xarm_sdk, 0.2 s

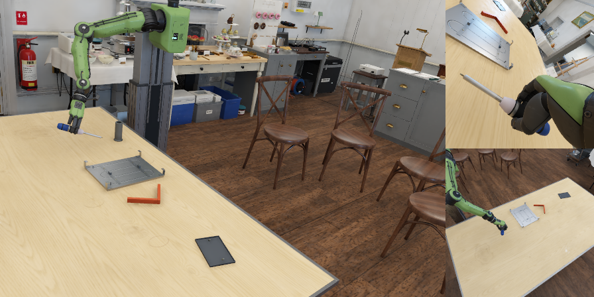R 267 -641 862, -8 -25 -97, 91 -40 3, 26, tips 15 28 124, 23 69 125, 6 69 125, -10 43 56. Base. Camera 2032 -1304 1657, -67 63 -40, 63 76 15
arm.set_servo_cartesian([266.5, -640.6, 862.4, 178.4, 15.1, 65.8])
arm.set_gripper_position(228)
arm.move_thumb(15.4, 28.4, 123.6)
arm.move_index(23.0, 69.1, 125.1)
arm.move_middle(6.5, 69.2, 124.7)
arm.move_ring(-9.8, 42.8, 56.1)
base.move(0.0, 0.0, 0.0)

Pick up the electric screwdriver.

arm.set_servo_cartesian([285.7, -641.2, 868.8, 177.9, 17.5, 73.7])
arm.set_gripper_position(96)
arm.move_thumb(17.7, 53.0, 114.9)
arm.move_index(22.4, 55.8, 121.4)
arm.move_middle(5.8, 56.1, 120.1)
arm.move_ring(-9.8, 42.4, 55.7)
base.move(-0.1, 0.0, 0.0)
